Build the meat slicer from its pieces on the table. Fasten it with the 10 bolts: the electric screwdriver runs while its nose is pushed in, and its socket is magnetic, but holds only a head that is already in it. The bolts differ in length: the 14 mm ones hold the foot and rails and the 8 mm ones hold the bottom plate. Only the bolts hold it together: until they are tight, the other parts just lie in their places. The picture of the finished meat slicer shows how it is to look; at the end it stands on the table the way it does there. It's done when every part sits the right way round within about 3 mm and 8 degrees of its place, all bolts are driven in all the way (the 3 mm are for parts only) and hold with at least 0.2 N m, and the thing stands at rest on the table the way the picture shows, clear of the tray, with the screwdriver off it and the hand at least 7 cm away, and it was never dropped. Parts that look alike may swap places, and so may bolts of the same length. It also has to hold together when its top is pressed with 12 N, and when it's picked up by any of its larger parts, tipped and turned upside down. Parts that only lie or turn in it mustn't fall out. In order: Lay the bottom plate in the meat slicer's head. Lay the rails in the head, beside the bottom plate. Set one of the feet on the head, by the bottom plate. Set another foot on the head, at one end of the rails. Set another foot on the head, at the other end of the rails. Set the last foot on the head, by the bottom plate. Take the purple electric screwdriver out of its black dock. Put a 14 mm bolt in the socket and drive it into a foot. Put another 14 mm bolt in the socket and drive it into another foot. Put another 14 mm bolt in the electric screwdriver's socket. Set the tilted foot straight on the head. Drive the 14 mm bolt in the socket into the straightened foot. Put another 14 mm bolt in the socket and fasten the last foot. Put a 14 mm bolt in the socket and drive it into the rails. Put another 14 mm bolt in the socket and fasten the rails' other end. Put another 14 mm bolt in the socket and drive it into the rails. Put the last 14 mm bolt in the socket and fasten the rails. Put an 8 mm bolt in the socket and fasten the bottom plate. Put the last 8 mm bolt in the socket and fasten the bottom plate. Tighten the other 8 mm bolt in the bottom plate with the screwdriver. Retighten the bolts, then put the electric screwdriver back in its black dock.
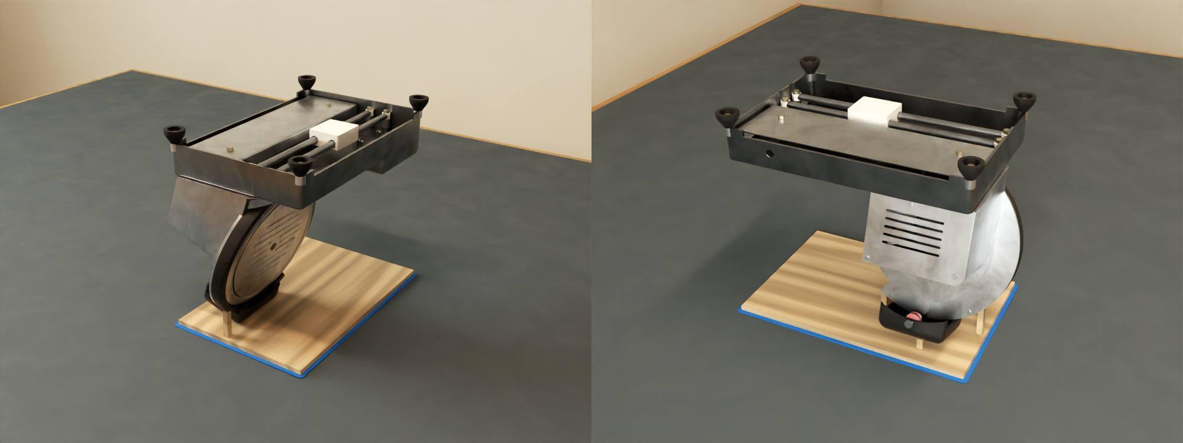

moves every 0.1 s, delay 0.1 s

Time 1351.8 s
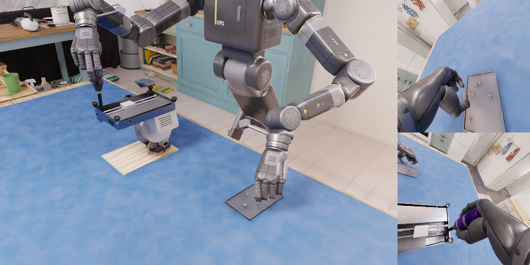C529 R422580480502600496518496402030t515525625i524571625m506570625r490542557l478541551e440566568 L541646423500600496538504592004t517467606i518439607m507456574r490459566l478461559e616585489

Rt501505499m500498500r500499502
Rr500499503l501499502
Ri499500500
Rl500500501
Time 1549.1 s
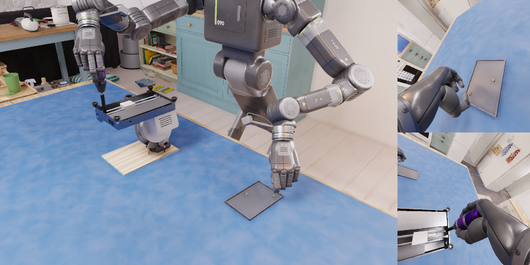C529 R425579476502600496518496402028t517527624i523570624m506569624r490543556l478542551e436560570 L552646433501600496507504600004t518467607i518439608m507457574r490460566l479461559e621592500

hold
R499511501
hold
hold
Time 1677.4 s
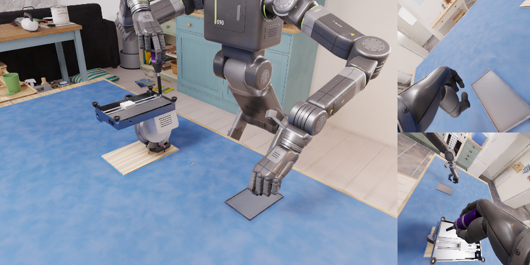C529 R465572500505600501543498410028t516527625i523570625m507569625r490543556l478542551e429565583 L541637417500600499582500557003t517467606i518440608m507457574r490460566l478460559e617565478

hold
hold
hold
hold
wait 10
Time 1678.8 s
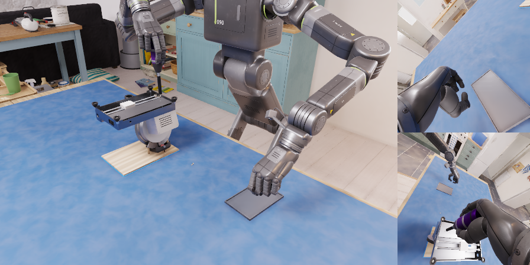C529 R465572500505600501543498410028t516527625i523570625m507569625r490543556l478542551e429565583 L541637417501600499582500557003t517467606i518440608m507457574r490460566l478460559e617565478

Rt504533487
Ri499484496
hold
Rt502533487
hold
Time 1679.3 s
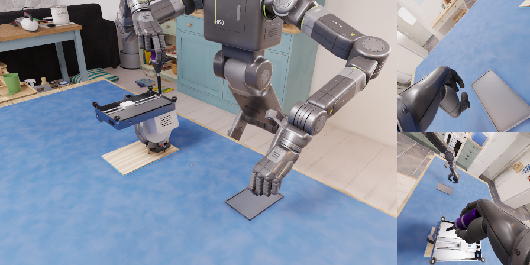C529 R465572500505600501543498410028t517527625i524570625m507569625r490543556l478542551e429565583 L541637417501600499582500557003t517467606i518440608m507457574r490460566l478460559e617565478

hold
hold
Rm499484493
Rt503533487
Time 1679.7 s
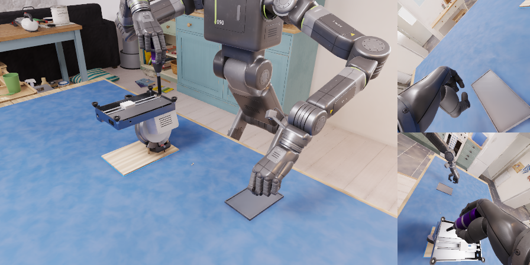C529 R465572500505600501543498410028t517527625i524570625m507569625r490543556l478542551e429565583 L541637417501600499582500557003t517467606i518440608m507457574r490460566l478460559e617565478

hold
hold
hold
hold
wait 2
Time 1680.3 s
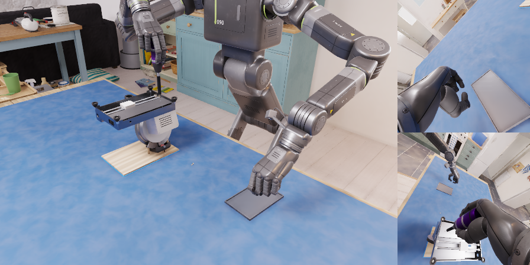C529 R465572500505600501543498410028t517527625i524570625m507569625r490543556l478542551e429565583 L541637417501600499582500557003t517467606i518440608m507457574r490460566l478460559e617565478

hold
hold
hold
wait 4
Ri497484495
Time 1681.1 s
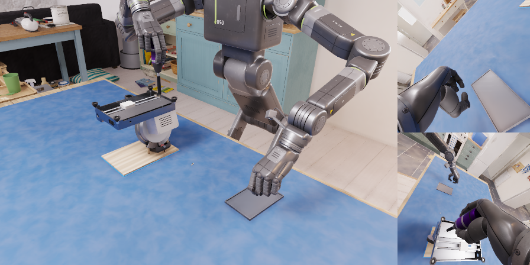C529 R465572500505600501543498410028t517527625i524570625m507569625r490543556l478542551e429565583 L541637417501600499582500557003t517467606i518440608m507457574r490460566l478460559e617565478

hold
hold
hold
hold
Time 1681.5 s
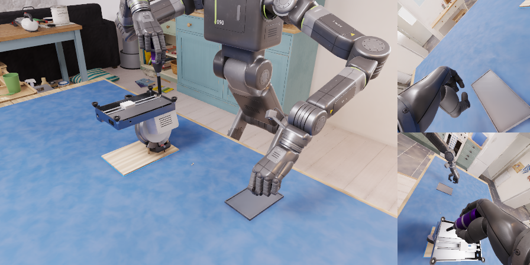C529 R465572500505600501543498410028t517526625i523570625m506569625r490543556l478542551e429565583 L541637417501600499582500557003t517467606i518440608m507457574r490460566l478460559e617565478

hold
hold
hold
hold
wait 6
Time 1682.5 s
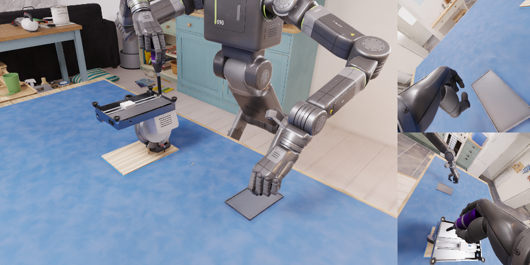C529 R465572500505600501543498410028t517526625i523570625m506569625r490543556l478542551e429565583 L541637417501600499582500557003t517467606i518440608m507457574r490460566l478460559e617565478

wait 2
Rm499484494
hold
Ri499485495
hold
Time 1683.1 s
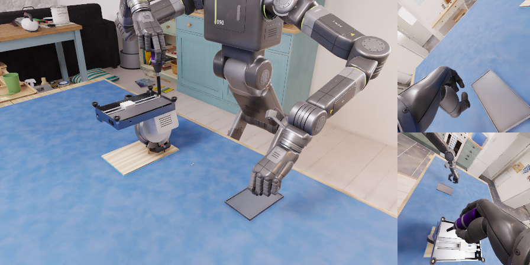C529 R465572500505600501543498410028t517527625i523570625m505569625r490543556l478542551e429565583 L541637417501600499582500557003t517467606i518440608m507457574r490460566l478460559e617565478

hold
hold
Rt502533487
hold
hold
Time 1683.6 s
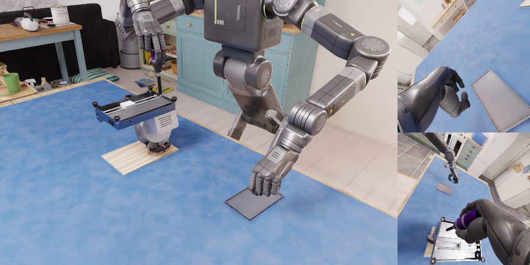C529 R465572500505600501543498410028t517527625i524570625m506569625r490543556l478542551e429565583 L541637417501600499582500557003t517467606i518440608m507457574r490460566l478460559e617565478

hold
hold
hold
hold
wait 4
